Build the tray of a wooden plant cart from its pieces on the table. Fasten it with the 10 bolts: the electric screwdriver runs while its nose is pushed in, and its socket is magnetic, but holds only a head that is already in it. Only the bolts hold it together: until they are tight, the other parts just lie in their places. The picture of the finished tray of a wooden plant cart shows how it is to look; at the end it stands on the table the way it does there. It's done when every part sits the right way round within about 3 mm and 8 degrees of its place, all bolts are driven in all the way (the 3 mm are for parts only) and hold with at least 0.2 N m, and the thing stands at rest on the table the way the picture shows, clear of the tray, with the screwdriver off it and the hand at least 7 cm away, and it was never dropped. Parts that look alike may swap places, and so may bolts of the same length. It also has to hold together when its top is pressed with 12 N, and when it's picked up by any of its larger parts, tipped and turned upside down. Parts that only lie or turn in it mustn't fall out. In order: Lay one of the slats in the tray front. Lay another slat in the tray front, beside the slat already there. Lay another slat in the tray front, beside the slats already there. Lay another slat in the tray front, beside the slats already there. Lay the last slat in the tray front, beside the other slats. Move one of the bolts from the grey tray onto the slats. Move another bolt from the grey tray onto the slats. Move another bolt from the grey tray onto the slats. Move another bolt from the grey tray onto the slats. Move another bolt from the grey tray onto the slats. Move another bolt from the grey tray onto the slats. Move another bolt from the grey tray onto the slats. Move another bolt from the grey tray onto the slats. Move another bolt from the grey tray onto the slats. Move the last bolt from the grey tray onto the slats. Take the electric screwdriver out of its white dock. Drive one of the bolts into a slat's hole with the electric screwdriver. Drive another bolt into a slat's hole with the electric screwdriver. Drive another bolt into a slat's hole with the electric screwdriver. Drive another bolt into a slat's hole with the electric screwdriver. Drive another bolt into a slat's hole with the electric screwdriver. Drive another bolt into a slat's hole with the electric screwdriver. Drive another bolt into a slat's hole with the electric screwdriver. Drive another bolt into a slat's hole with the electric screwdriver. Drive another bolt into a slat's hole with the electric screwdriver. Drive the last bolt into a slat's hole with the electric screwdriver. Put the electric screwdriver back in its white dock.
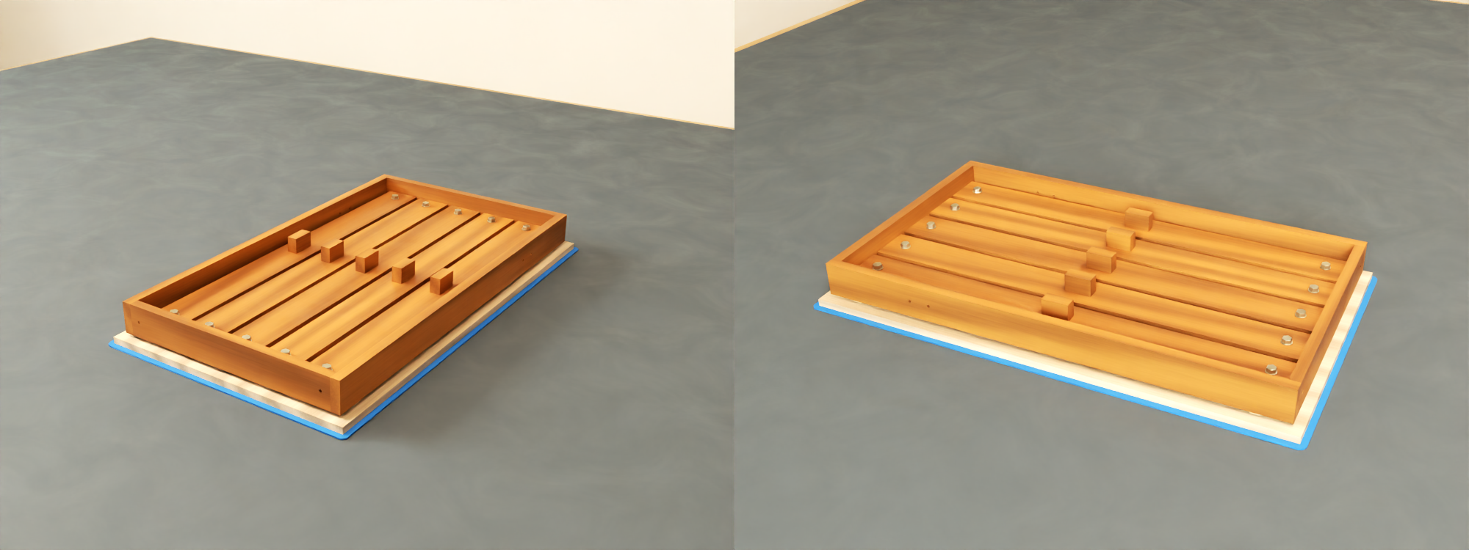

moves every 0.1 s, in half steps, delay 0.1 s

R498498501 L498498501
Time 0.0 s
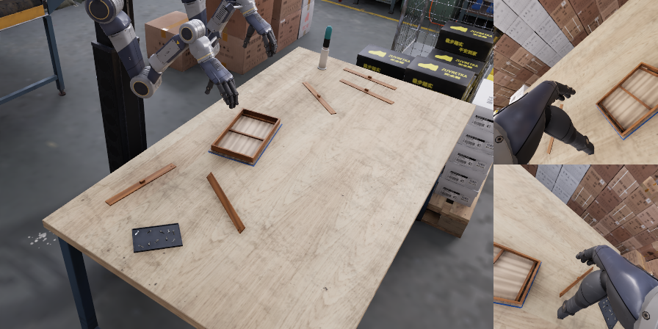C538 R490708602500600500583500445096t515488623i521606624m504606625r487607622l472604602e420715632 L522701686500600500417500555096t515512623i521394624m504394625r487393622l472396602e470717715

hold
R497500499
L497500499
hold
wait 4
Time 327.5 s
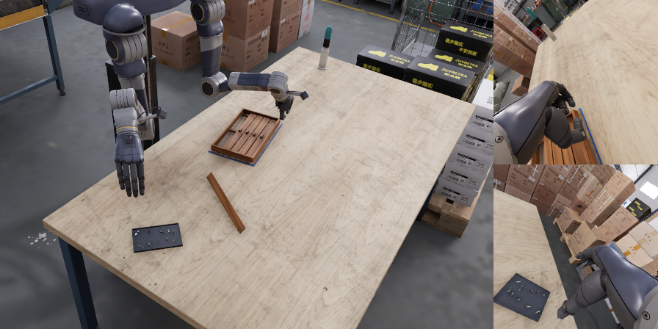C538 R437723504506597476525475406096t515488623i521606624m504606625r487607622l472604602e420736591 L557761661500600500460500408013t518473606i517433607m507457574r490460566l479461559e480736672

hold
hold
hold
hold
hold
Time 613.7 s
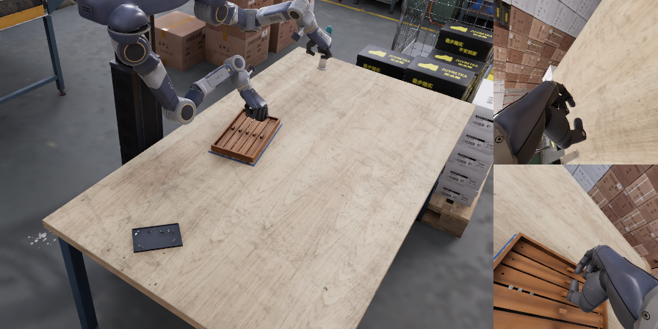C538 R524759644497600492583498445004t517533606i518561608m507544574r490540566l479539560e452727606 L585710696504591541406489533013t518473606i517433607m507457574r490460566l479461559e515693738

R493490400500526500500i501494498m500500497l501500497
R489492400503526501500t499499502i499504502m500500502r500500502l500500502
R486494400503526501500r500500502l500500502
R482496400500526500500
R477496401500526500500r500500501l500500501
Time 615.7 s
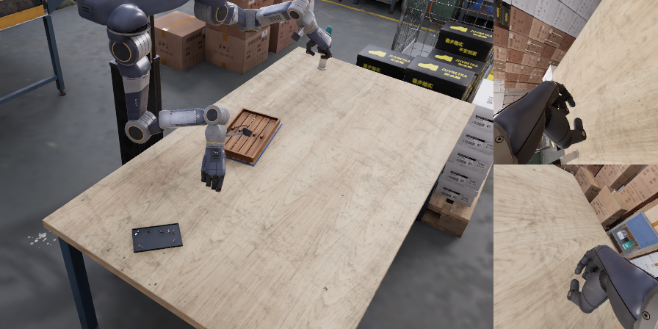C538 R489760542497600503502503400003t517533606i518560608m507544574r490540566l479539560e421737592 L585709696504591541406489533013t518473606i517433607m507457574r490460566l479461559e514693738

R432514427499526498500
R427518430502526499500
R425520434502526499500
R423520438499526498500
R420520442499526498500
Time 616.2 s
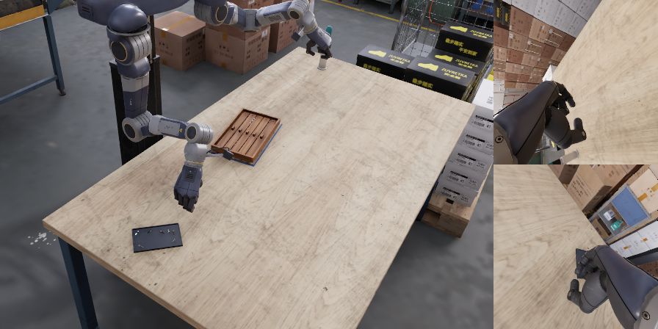C538 R471765522499600505477505403003t517533606i518560608m507544574r490540566l479539560e420737594 L585709696504591541406489533013t518473606i517433607m507457574r490460566l479461559e514693738

R425520448499524498500
R433520457499522498500
R445516469499518498500
R460512478500512500500
R475508487500508500500
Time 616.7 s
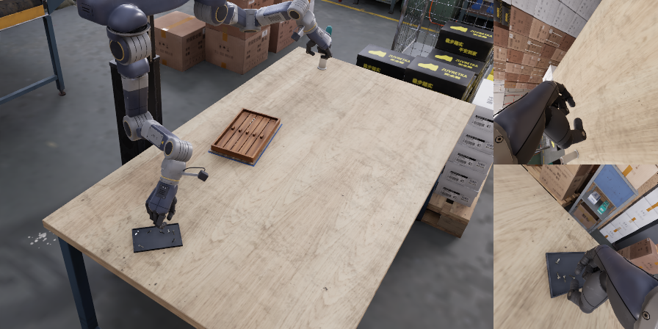C538 R452770509502600505457505410003t517533606i518560608m507544574r490540566l479539560e419737594 L585709696504591541406489533013t518473606i517433607m507457574r490460566l479461559e514693738

hold
hold
hold
hold
hold
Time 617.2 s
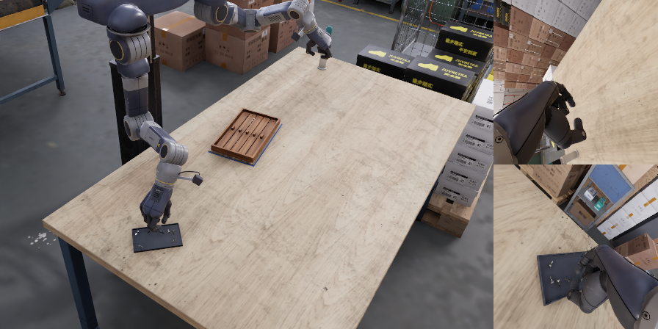C538 R449771508502600504454505411003t517533606i518560608m507544574r490540566l479539560e420737594 L585709696504591541406489533013t518473606i517433607m507457574r490460566l479461559e514693738

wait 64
R497506499500496500500
R498516501500492500500
R498526501500492500500
R498528501500492500500
R498524501500494500500
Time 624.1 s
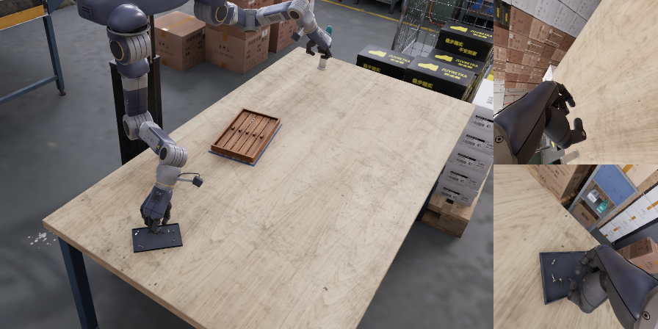C538 R449774508502600505458505409003t517533606i518560608m507544574r490540566l479539560e418737595 L585709696504591541406489533013t518473606i517433607m507457574r490460566l479461559e514693738

R497520499
R497514499
R497508499499500498500
R497504499
hold
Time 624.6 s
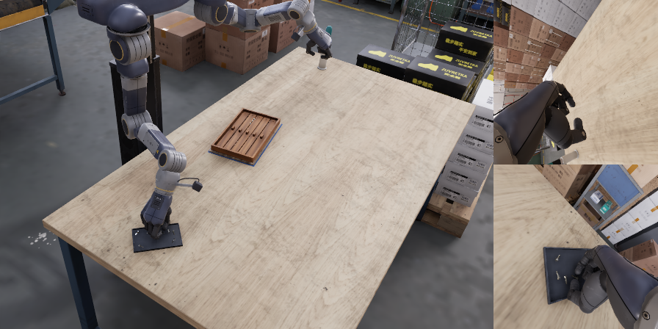C538 R449779508502600504461505408003t517533606i518560608m507544574r490540566l479539560e417737596 L585709696504591541406489533013t518473606i517433607m507457574r490460566l479461559e514693738

Ri500501500
R498502501
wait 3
Rt500503500i500498501
Rt500505500i500496501
hold
Ri500495500
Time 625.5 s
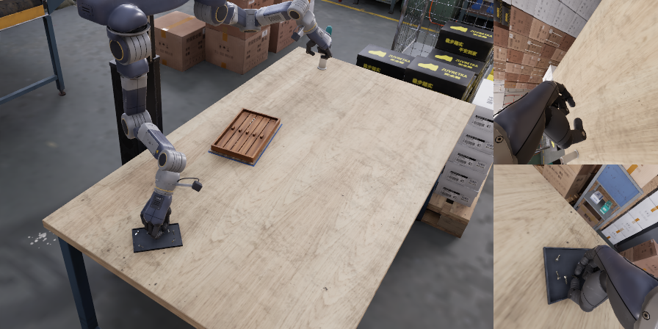C538 R449779508502600504461505408000t517537606i518558608m507544574r490540566l479539560e417737597 L585709696504591541406489533013t518473606i517433607m507457574r490460566l479461559e514693738

Ri500495500
Rt500501500i500495500
Rt500501500i500496500
Rt500503500
Rt500500499i500499500
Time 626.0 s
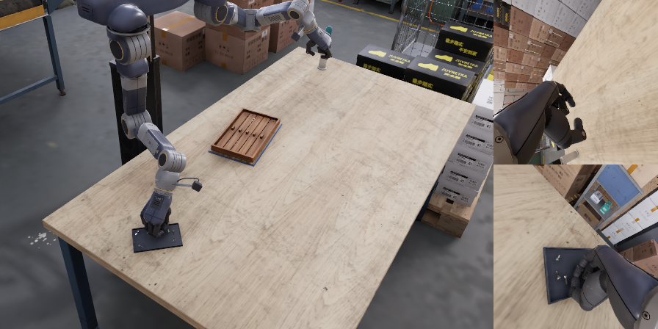C538 R449779508502600504461505408000t517539607i519552608m507544574r490540566l479539560e417737597 L585709696504591541406489533013t518473606i517433607m507457574r490460566l479461559e514693738

Rt501502498i501498498m500500499r500500499l500500499
Rt501504497i501495497m500500497r500500497l500500497
Rt501505497l501500497
Rt500505498m500500497r500500497
Rm500500497r500500497l501501497
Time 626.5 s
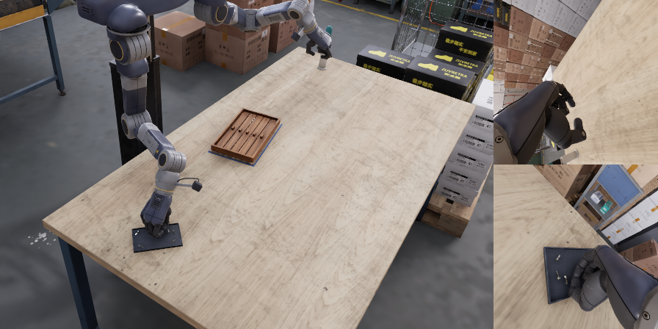C538 R449779508502600504461505408000t518539606i519552607m507544571r490540563l479539557e417737597 L585709696504591541406489533013t518473606i517433607m507457574r490460566l479461559e514693738

Rm500500497
Rm500500497r500500497
R497502499m500500497r500500497l500500498
Rm500500497l500500498
Rm500500497r500501497l500500498
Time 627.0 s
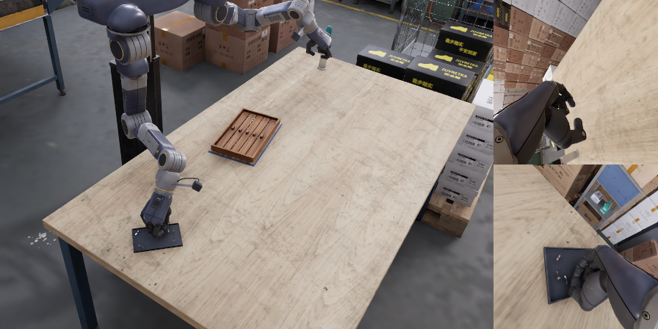C538 R449779508502600504461505408000t518539606i519552608m507544567r491540559l479540554e417737597 L585709696504591541406489533013t518473606i517433607m507457574r490460566l479461559e514693738

R497498499m500500497l500501498
R497494499
R497490499m500501498r499501499
R497488499l499501499
R499488498r499501499
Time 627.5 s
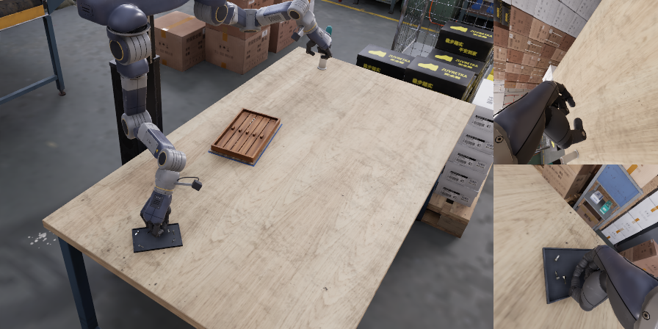C538 R449778508502600504461505408000t518539606i519552608m507545563r490541557l479541551e417737596 L585709696504591541406489533013t518473606i517433607m507457574r490460566l479461559e514693738

R499488498r500502499
R498490501i501495497
R498490501
hold
hold
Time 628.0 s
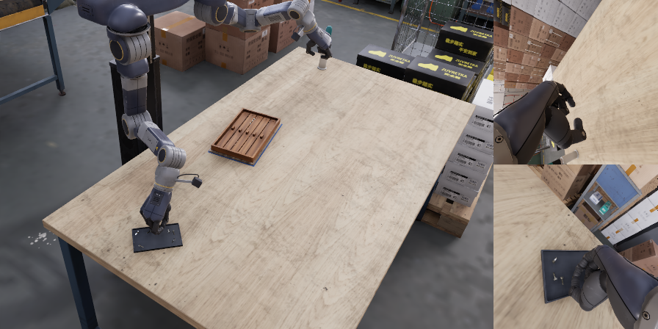C538 R449775508502600504461505408000t518539606i519552608m507545563r490543556l478542551e418737596 L585709696504591541406489533013t518473606i517433607m507457574r490460566l479461559e514693738

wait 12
R497498499t500504498
R497488499t500503498i501496497
R498476501
R502470503500498500500t500502499m500500501r500500501l501500501
R508470505i501497498
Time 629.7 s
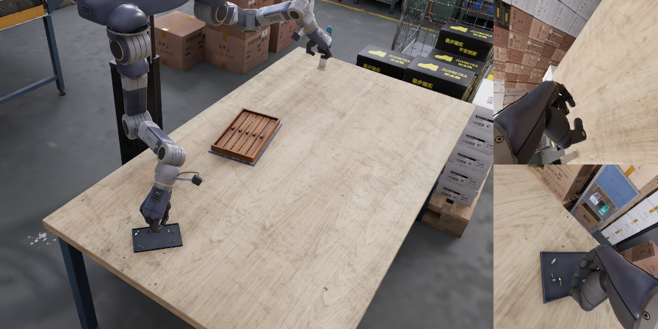C538 R449772508502600504461505408000t518539606i519552608m507545563r490543556l478542551e418737596 L585709696504591541406489533013t518473606i517433607m507457574r490460566l479461559e514693738

R517476508500494500500m500499502r500499501
R527484516500490500500r500499501l501499501
R538490523501488502500i500497498
R547492529501484502500m500500501
R561490540500480500500r500500501l500500501
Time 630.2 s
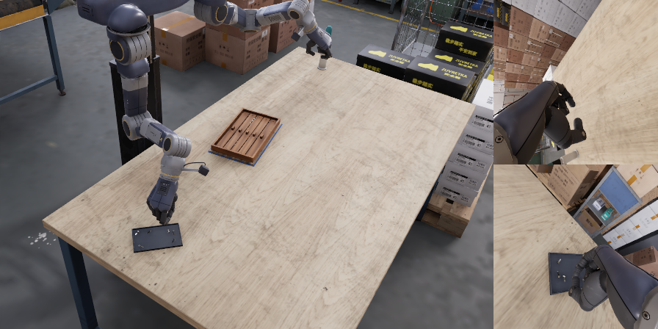C538 R456767511501600504467504406000t517539606i520552608m507544565r490542557l479541552e419737595 L585709696504591541406489533013t518473606i517433607m507457574r490460566l479461559e514693738

R567488550498478501500
R571490557499476503500
R573492563499474503500
R572492568500474500500
R567492571500474500500m499500501
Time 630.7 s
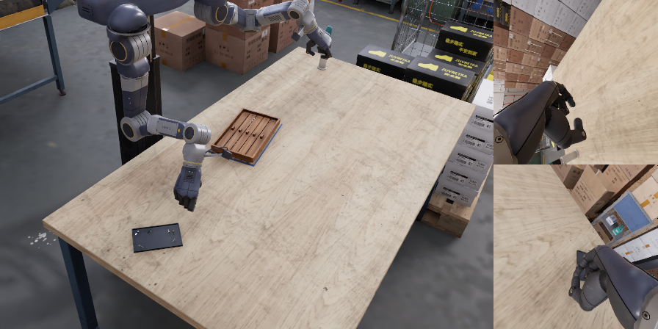C538 R475764525498600503488503401000t517539606i519552608m507544565r490542558l478541553e418737594 L585709696504591541406489533013t518473606i517433607m507457574r490460566l479461559e514693738

R565492573498474501500
R563494576498474501500
R560494580500474500500
R557494582501474502500
R553496584501474502500
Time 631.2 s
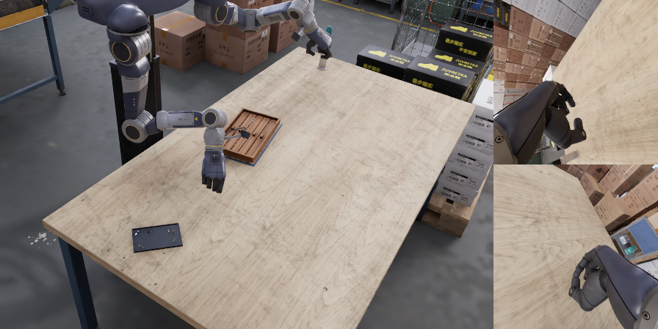C538 R493762546496600501513501401000t517539606i519552608m506544566r490542558l478541553e420737593 L585709696504591541406489533013t518473606i517433607m507457574r490460566l479461559e514693738

R550498587500476500500
R548498588498476501500
R545498590498476501500
R542498592500474500500
R538498594500474500500
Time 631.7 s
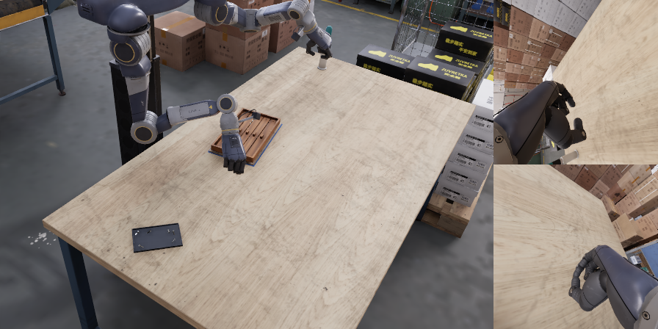C538 R507762570494600498536500407000t517539606i519552608m506544566r490542558l478541553e426736591 L585709696504591541406489533013t518473606i517433607m507457574r490460566l479461559e514693738

R534500595500476500500
R531500594499476498500
R528502596497474499500
R524502598498474501500
R520502599500474500500
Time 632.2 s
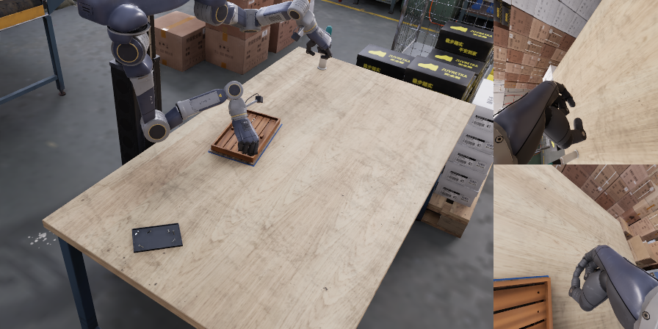C538 R517762596495600495557499418000t517539606i519552608m506544566r490542558l478541553e434735593 L585709696504591541406489533013t518473606i517433607m507457574r490460566l479461559e514693738

R517504598500474500500
R513506599500474500500
R508506599499474498500
R505506601499474498500t501501500
R499506600500474500500
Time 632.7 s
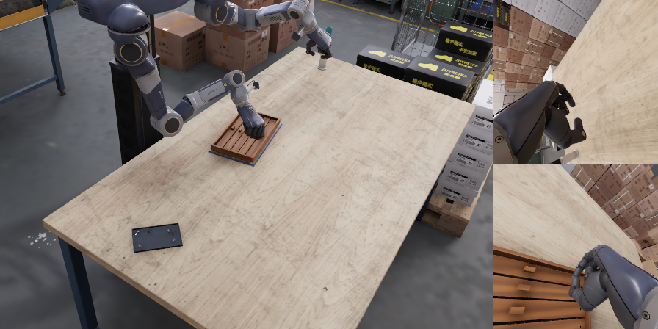C538 R522764624496600492575498434000t517539606i519552608m506544566r490542558l478541553e444732598 L585709696504591541406489533013t518473606i517433607m507457574r490460566l479461559e514693738

R494506596500476500500
R492508588499476498500t500502500
R489508576499478498500
R487508565500482500500
R488506552500486500500
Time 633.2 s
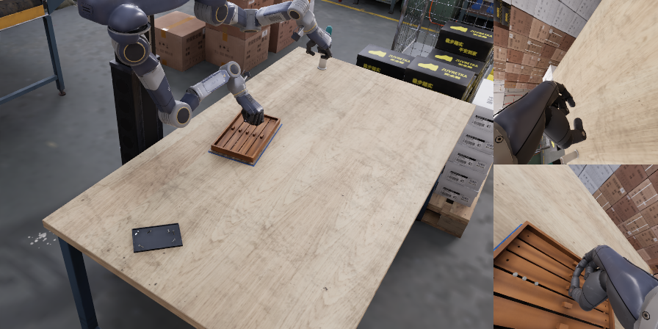C538 R521766649498599490588497453000t518539606i519552608m506544566r490542558l478541553e450729605 L585709696504591541406489533013t518473606i517433607m507457574r490460566l479461559e515693738

R490508537500488500500i501496497
R493514523500492500500
R494522513
R496526505502498499500
R497524499
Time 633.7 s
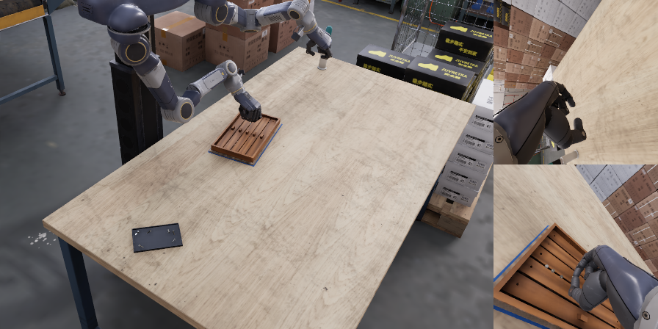C538 R519770658499599489592497461000t518539606i519552608m506544566r490542558l478541553e451727609 L585709696504591541406489533013t518473606i517433607m507457574r490460566l479461559e515693738

R498518497
R497510499
R498506501
hold
hold
